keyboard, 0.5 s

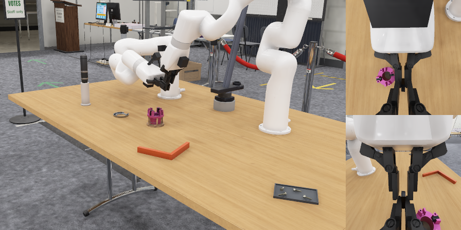R -28 356 1588, 62 31 -72, -76 1 -65, 6. L -7 318 1563, -25 92 31, 77 -1 64, 14. Camera 510, 1 29 96, 100 -2 0

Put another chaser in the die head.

R> x5 L> x14
